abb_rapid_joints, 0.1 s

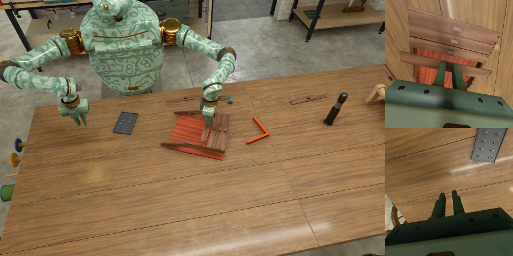R joints 106 53 -90 116 -123 112 -154, 470 -229 162, 1 1 -100, 0 100 1, 17. L joints 84 56 -65 94 123 -124 -37, 541 344 130, 0 0 -100, 90 -43 0, 17. Torso joints 229. Base. Camera 1341 106 1068, -63 12 -77, 19 98 0
T_ROB_R: MoveAbsJ [106.5,52.9,-89.8,115.6,-123.1,111.6,-153.5], vmax, fine, tool0;
T_ROB_R: g_MoveTo 16.8;
T_ROB_L: MoveAbsJ [84.0,55.7,-64.9,94.1,123.4,-124.4,-36.9], vmax, fine, tool0;
T_ROB_L: g_MoveTo 16.6;
Set_torso [228.9];
Set_base [0.0,0.0,0.0];

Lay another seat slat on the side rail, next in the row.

T_ROB_L: MoveAbsJ [83.6,55.7,-64.8,94.1,122.9,-124.1,-37.2], vmax, fine, tool0;
T_ROB_L: g_MoveTo 0.0;
Set_base [0.0,-0.1,0.0];
